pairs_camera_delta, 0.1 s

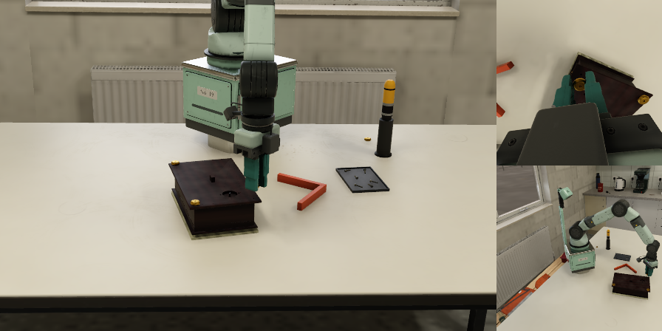R 17 35 1494, -2 93 37, -64 28 -72, 19. Camera 710, 2 -93 -38

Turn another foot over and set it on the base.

position x=+0 y=+1 z=+0 grip=-6
